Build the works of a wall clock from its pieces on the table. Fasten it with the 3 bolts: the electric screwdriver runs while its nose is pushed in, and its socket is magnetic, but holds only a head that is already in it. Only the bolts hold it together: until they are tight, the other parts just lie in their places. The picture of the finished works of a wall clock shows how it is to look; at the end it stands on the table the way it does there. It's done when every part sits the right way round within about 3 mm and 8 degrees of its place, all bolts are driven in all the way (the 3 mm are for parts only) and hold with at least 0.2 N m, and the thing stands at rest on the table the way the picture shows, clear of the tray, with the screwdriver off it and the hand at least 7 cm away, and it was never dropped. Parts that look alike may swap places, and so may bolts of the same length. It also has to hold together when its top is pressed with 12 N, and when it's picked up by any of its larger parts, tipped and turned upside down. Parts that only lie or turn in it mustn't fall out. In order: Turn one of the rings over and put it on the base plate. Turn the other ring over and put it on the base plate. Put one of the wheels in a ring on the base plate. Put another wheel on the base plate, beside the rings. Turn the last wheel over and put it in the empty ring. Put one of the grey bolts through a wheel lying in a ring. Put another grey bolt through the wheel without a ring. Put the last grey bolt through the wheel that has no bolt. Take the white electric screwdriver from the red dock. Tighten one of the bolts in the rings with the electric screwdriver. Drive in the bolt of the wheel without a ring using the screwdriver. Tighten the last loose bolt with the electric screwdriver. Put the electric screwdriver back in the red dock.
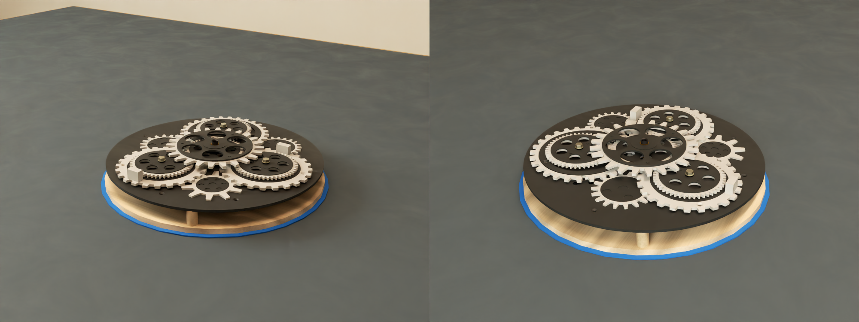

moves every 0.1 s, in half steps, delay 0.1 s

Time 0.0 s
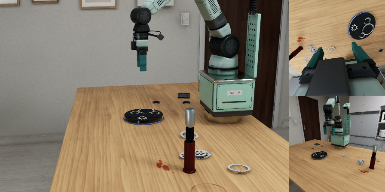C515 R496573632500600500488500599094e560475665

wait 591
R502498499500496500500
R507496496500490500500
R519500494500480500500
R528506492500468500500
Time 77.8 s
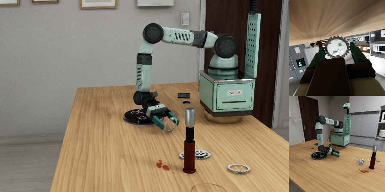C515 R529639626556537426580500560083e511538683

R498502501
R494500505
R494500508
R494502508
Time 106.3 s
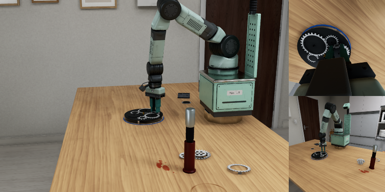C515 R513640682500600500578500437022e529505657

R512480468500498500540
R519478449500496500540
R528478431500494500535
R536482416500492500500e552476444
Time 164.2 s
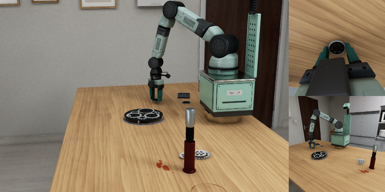C515 R517644756500600500435500576057e542509740

R490462424502478499500
R489472414500476500500
R489480411499476498500
R491484413499474498500
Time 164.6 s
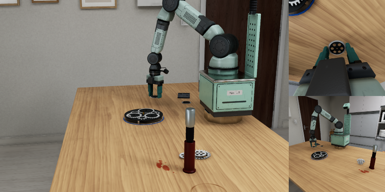C515 R514636740500600501424499565057e541500728

R492490412500474500500
R492494409500474500500
R493496406500474500500
R491496404500474500500
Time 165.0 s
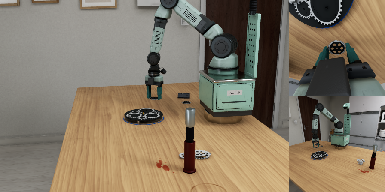C515 R513633720500600501413500548057e536496715

R490498406499474498500
R488500407497474500500
R489504411498474501500
R490508408500472500500
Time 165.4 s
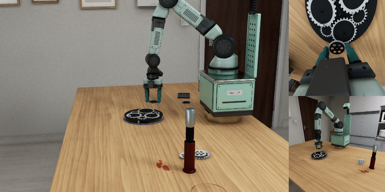C515 R511633700500600500405500530057e532495700

R492512417500476500500
R493516424500480500500
R494520441500484500500
R497522463500490500500
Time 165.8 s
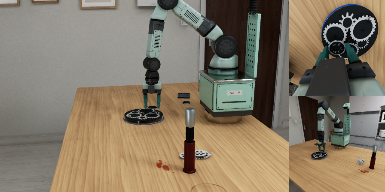C515 R509635681500600500401500512057e529497685

R497520481498494501500
R498516491
R499510498
hold
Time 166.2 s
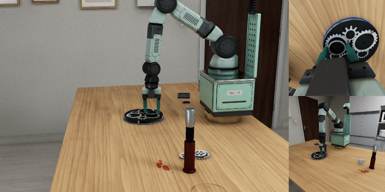C515 R508640675500600500400500506057e526501681

hold
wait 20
R500502500
R500506500
R500508500
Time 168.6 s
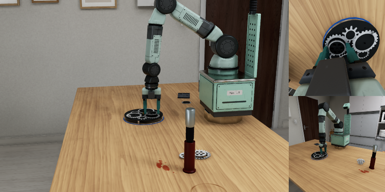C515 R508640675500600500400500506057e526502681

R500508500
R499508498
R499506498
R500504500
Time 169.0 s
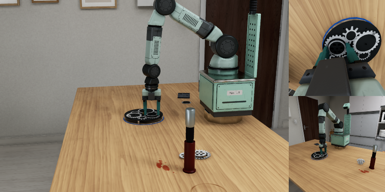C515 R508642675500600500400500506057e525503680

R500504500
R500504500
hold
R500502500
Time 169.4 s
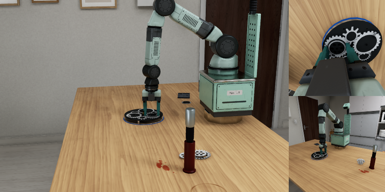C515 R508643675500600500400500506057e524504680

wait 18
R500502500500500500515
R500502500500500500507
hold
hold
hold
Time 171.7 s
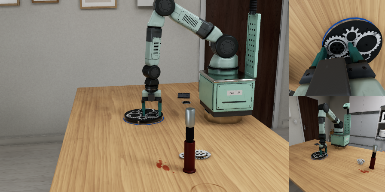C515 R508643675500600500400500506072e524504680

R500498500
R500494500
R500488500
R500486500
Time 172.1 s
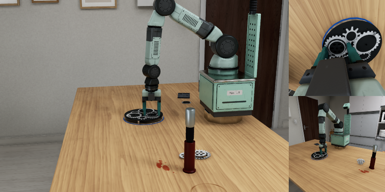C515 R508642675500600500400500506064e524504680

R500490500
R500494500
hold
hold
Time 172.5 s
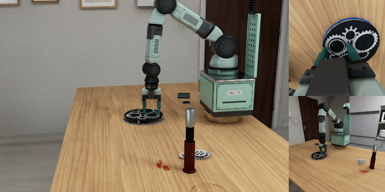C515 R508640675500600500400500506064e526502681

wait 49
R500498500500500500506
R501494502
R504488507
R512480524500502500500
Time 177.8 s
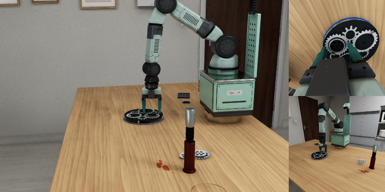C515 R508639676500600500400500506070e526501681

R522472544500504500500
R533472566500504500500
R542478582500506500500
R549484590500506500500
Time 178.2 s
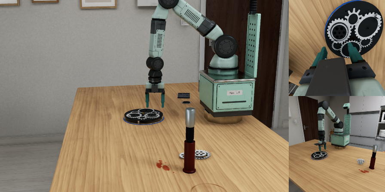C515 R514634687500600500400500509070e530496688

R553490592502506499500
R556492589502506499500
R556494584500506500500
R556498586500508500500
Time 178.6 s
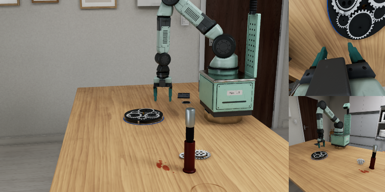C515 R526631707500600500401500514070e536492703

R558502585500506500500
R562504587500506500500
R562506587502506499500
R563508585502508499500
